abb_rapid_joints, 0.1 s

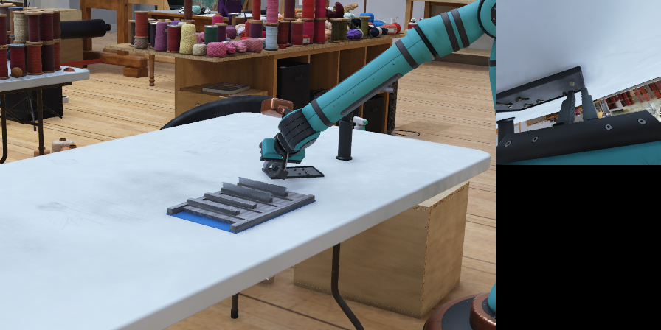R joints -25 7 121 -71 46 119, 735 141 21, 65 -46 -61, 65 75 11, 13. Base. Camera -409 1958 572, 54 -80 -25, -83 -56 2
MoveAbsJ [-24.8,7.3,121.0,-71.1,45.9,118.7], vmax, fine, tool0;
g_MoveTo 13.0;
Set_base [0.0,0.0,0.0];

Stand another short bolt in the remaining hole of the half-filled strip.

MoveAbsJ [-24.7,7.2,121.1,-71.3,45.6,118.8], vmax, fine, tool0;
Set_base [0.1,-0.1,0.0];
